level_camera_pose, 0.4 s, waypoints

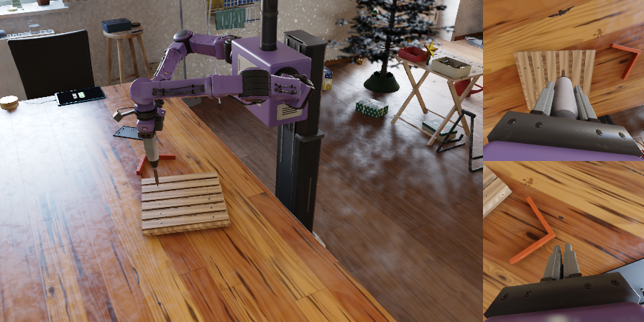R -394 909 1708, -28 85 -44, -89 -6 45, 9. L -296 762 1334, 1 100 7, 2 -7 100, 37. Base. Camera 987, 0 52 86, 100 0 0
R402727677472585456411494545009 L426690583501600507502493600037 B500500500

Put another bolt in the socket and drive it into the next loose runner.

R389730701490598486407495536009 L430696575499600500489500599027
